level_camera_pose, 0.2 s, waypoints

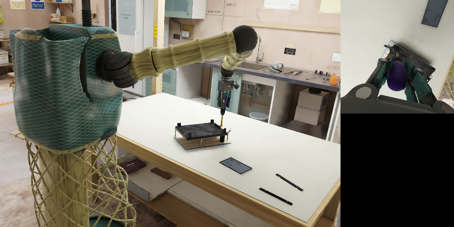R 342 543 1716, 0 100 2, -82 1 -58, 32. Base. Camera 800, 1 34 94, 100 -4 0
R586636679500600502418501442032 B500500500

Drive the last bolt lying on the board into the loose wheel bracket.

R587635679500600502409501458000
